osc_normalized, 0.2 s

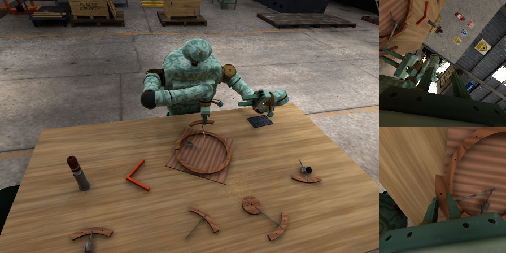R 445 7 857, 1 8 -100, 97 -24 -1, 22. L 567 143 1065, -1 -100 0, 37 0 93, 44. Base. Camera 1309 -351 1631, -71 22 -66, 24 97 6

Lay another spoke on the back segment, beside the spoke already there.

[-0.019, 0.004, -0.125, -0.095, 0.009, -0.074, 1.00, 0.000, 0.000, 0.000, 0.000, 0.000, 0.000, 0.21, 0.000, 0.000, 0.000]
